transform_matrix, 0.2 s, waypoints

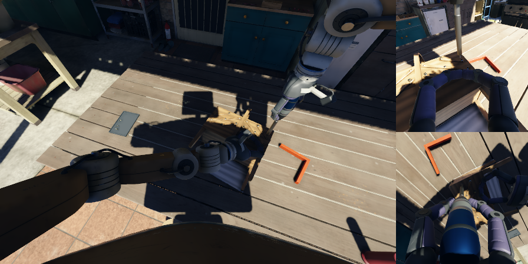R 435 -265 286, 0 0 -100, -50 87 0, 22, tips 0 -21 145, 0 18 146. L 405 -217 174, 47 -80 -38, -86 -51 -1, 0, tips 0 6 130, 0 -5 130. Base. Head 0 55. Camera 90 -2 684, 57 0 -82, 0 -100 0
right matrix: -0.865 -0.501 0.002 0.435 -0.501 0.865 0.001 -0.265 -0.002 0.000 -1.000 0.286; gripper: 0.022; thumb: 0.000 -0.021 0.145; index: 0.000 0.018 0.146
left matrix: 0.187 -0.861 0.472 0.405 -0.327 -0.508 -0.797 -0.217 0.926 -0.006 -0.377 0.174; gripper: 0.000; thumb: 0.000 0.006 0.130; index: 0.000 -0.005 0.130
base: 0.000 0.000 0.000
head: 0.000 0.959

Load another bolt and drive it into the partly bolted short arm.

right matrix: -0.865 -0.501 0.002 0.434 -0.501 0.865 -0.001 -0.265 -0.001 -0.002 -1.000 0.286; gripper: 0.008; thumb: 0.000 0.001 0.135; index: 0.000 -0.011 0.131
left matrix: 0.187 -0.862 0.472 0.405 -0.326 -0.508 -0.797 -0.217 0.927 -0.004 -0.376 0.175; thumb: 0.000 0.004 0.128; index: 0.000 0.000 0.128
